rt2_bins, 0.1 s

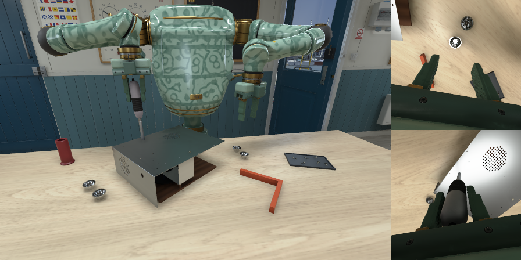R 352 -230 255, -1 0 -100, 1 100 0, 36. L 369 158 176, -4 -2 -100, -47 88 0, 54. Base. Camera 981 -118 364, -93 12 -35, 14 99 -1

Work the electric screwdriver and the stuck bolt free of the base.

0 128 128 129 128 128 128 193 128 128 128 128 128 128 130 128 128 128
